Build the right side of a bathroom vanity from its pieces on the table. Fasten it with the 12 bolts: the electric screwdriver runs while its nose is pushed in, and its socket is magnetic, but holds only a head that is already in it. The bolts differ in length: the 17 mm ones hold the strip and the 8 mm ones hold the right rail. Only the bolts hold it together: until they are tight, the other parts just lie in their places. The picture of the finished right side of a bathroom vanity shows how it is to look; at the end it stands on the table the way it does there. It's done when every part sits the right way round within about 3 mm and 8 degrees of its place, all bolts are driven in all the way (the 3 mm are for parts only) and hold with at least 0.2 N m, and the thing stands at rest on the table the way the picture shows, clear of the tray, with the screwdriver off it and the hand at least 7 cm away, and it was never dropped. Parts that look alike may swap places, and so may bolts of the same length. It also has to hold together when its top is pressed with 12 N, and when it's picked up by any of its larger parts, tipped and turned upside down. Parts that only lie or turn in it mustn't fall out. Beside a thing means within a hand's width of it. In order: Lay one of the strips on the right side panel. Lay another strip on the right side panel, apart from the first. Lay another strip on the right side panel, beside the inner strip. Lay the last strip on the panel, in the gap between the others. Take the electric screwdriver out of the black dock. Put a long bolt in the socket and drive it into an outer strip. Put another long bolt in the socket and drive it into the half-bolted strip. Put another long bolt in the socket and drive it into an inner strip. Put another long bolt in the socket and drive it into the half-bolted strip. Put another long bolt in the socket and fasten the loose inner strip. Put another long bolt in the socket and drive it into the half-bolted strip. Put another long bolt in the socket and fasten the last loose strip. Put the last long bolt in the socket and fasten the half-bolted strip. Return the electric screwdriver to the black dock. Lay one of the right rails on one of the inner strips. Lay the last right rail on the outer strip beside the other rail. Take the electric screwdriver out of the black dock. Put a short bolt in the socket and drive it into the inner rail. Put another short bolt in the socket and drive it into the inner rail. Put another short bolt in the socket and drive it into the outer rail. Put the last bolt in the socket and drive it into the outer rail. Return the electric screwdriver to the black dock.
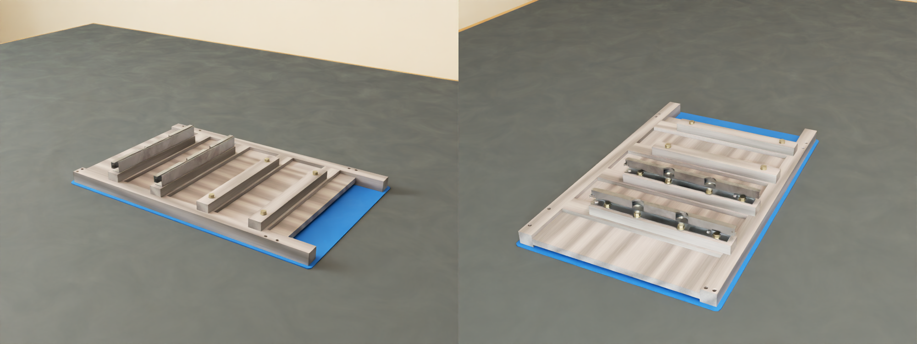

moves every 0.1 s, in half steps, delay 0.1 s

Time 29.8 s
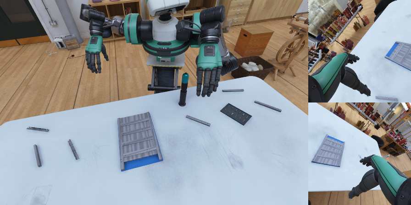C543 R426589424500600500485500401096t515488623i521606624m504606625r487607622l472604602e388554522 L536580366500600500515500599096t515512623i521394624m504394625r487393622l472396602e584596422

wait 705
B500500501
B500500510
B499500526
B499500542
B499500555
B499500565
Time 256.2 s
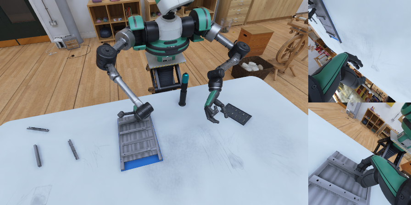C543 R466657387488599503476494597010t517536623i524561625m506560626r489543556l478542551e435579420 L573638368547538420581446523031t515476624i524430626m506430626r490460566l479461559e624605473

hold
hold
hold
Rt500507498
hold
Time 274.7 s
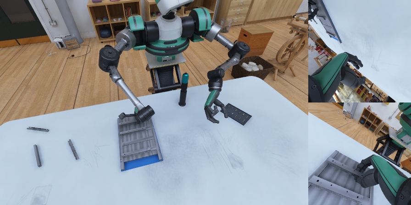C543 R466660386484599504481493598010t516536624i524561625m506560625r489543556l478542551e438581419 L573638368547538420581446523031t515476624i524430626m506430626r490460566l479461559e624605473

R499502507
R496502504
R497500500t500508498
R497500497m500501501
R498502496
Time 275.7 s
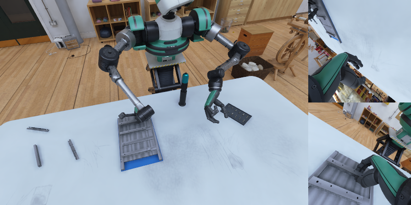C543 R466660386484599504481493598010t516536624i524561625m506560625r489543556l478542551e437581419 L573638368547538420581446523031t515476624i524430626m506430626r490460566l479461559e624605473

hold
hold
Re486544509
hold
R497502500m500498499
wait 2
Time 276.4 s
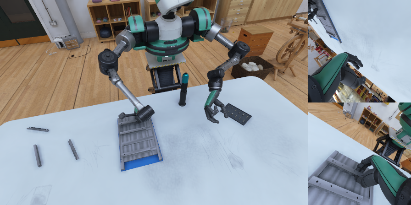C543 R466660386484599504481493598010t516536624i524561625m506560625r489543556l478542551e435586420 L573638368547538420581446523031t515476624i524430626m506430626r490460566l479461559e624605474

hold
hold
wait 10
Rt502508498
hold
hold
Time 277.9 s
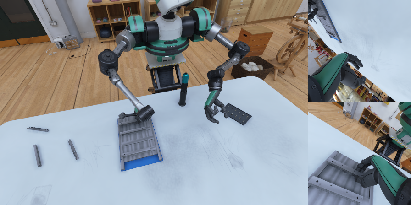C543 R466660386484599504481493598010t516536624i524561625m506561625r489543556l478542551e435586420 L573638368547538420581446523031t515476624i524430626m506430626r490460566l479461559e624605473

hold
hold
R500498500
R500492500t501507497
R500490500e500488497
R500492500
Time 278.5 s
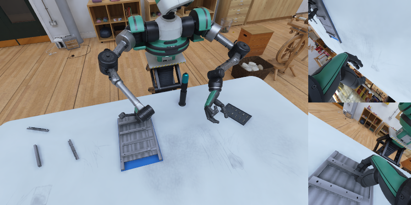C543 R466660386484599504481493598010t517536624i524561625m506561625r489543556l478542551e435586420 L573638368547538420581446523031t515476624i524430626m506430626r490460566l479461559e624605473

hold
hold
hold
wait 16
Rt500507498
hold
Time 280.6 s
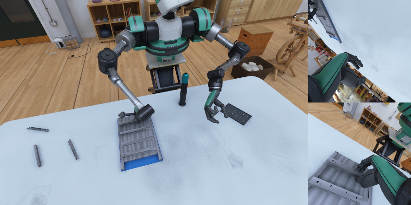C543 R466658386484599504481493598010t516536623i524561625m506561625r489543556l478542551e435585420 L573638368547538420581446523031t515476624i524430626m506430626r490460566l479461559e624606473

hold
Rt501507498
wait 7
Rt502507498
hold
hold
hold
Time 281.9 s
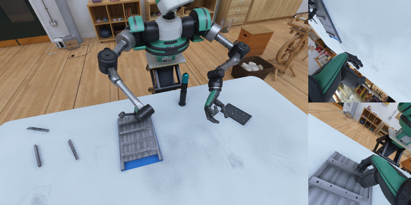C543 R466658386484599504481493598010t516536623i524561625m506561625r489543556l478542551e435585420 L573638368547538420581446523031t515476624i524430626m506430626r490460566l479461559e624606473

Rt501507498
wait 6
Ri498495498
hold
hold
hold
Ri500495499
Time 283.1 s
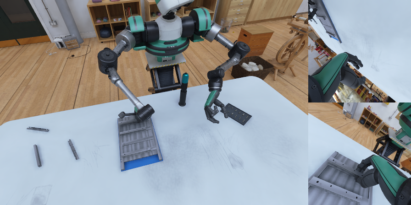C543 R466658386484599504481493598010t516536623i523561625m506560625r489543556l478542551e435585420 L573638368547538420581446523031t515476624i524430626m506430626r490460566l479461559e624606473

hold
hold
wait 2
R500502500500502500500
R500504500
R500508503500502497500
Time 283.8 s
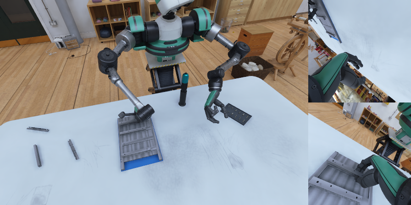C543 R466659386484599504481493598010t516536623i524561625m506561625r489543556l478542551e435585420 L573638368547538420581446523031t515476624i524430626m506430626r490460566l479461559e624606473

R499508501500502494500
R499506501
hold
hold
hold
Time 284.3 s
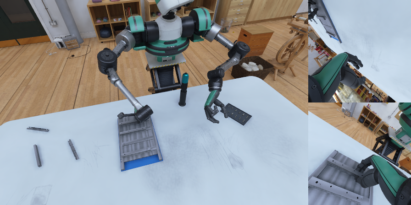C543 R466660386487599504482493598010t516536623i524561625m506560625r489543556l478542551e434585420 L573638368547538420581446523031t515476624i524430626m506430626r490460566l479461559e624605473

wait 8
Rt500507498
hold
R500500500
Rt501507498
R500502497
R501502496
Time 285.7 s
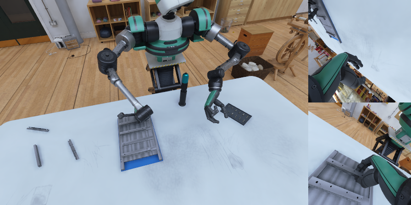C543 R466660386487599504482493598010t516536623i524561625m506561625r489543556l478542551e434585420 L573638368547538420581446523031t515476624i524430626m506430626r490460566l479461559e624606473

R501502499
R501502501m500496499
R499502504
R499500504
R497500506m500498500
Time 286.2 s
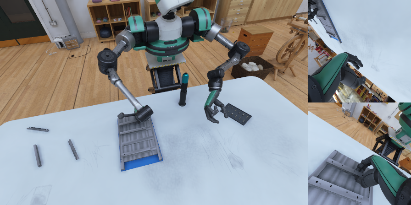C543 R466660386487599504482493598010t516536623i524561625m507561625r489543556l478542551e434585420 L573638368547538420581446523031t515476624i524430626m506430626r490460566l479461559e624606473

R497502503i499495498
R499502499
R501500496
hold
R501500499t502507498
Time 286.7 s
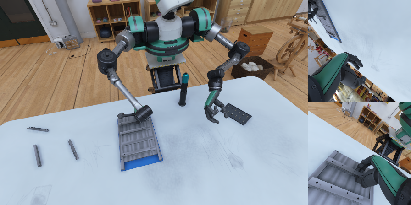C543 R466660386487599504482493598010t516536624i524560625m507561626r489543556l478542551e434585420 L573638368547538420581446523031t515476624i524430626m506430626r490460566l479461559e624606473

hold
hold
hold
Rm499497498
hold
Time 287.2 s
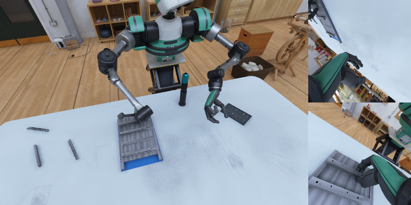C543 R466660386487599504482493598010t516536624i524561625m507561626r489543556l478542551e434585420 L573638368547538420581446523031t515476624i524430626m506430626r490460566l479461559e624605473

Re492538509
Rm500496499
hold
R500500500
hold
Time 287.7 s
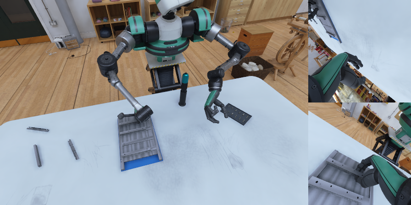C543 R466660386487599504482493598010t516536623i524561625m506561626r489543556l478542551e433590421 L573638368547538420581446523031t515476624i524430626m506430626r490460566l479461559e624606473

hold
hold
hold
Rt501507498
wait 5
Ri499495499
hold
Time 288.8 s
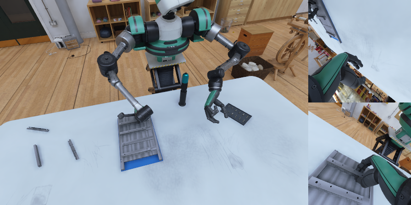C543 R466660387487599504482493598010t516536624i524561625m506561626r489543556l478542551e433590421 L573638368547538420581446523031t515476624i524430626m506430626r490460566l479461559e624606473

hold
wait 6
Rt501505499i499496499m500497499
Rt500502500i500499500m500499500
Rt500499500i500501500m500501500
hold
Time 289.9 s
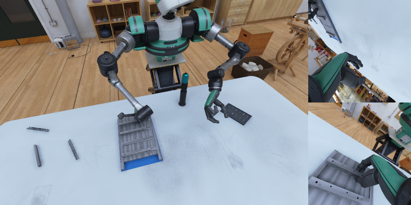C543 R466660387487599504482493598011t516535624i523561626m507561626r489543556l478542551e433590421 L573638368547538420581446523031t515476624i524430626m506430626r490460566l479461559e624606473

Rt500498500i500502500m500502500
Rm500502500
Rt500499500
Rt500498500i500502500m500504501
Rt500498500m500502500r500499502l500499501
